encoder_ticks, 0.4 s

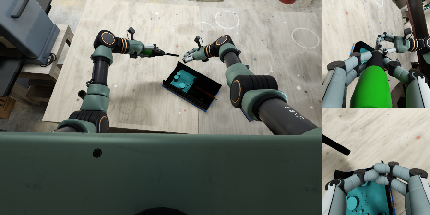R joints 43 3 27 50 -60 19, 673 -121 127, 30 63 -72, 77 -61 -21, 0, tips 0 -5 129, 12 5 130, -12 3 130. L joints 23 -3 74 50 -75 79, 619 35 241, 32 -77 -55, -29 -63 72, 20, tips 0 19 145, 12 -16 146, -12 -20 146. Torso joints 855. Base. Camera 112 0 830, 36 0 -93, 1 -100 0
2541,2080,2353,2620,1367,2261,0,0,-5,129,12,5,130,-12,3,130,2311,2016,2891,2620,1196,2942,20,0,19,145,12,-16,146,-12,-20,146,855,0,0,2048

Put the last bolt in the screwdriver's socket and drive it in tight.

2492,2062,2467,2592,1323,2284,0,0,-2,127,12,2,129,-12,1,129,2317,2019,2884,2622,1189,3046,5,0,-10,130,12,6,135,-12,9,132,855,0,0,2048
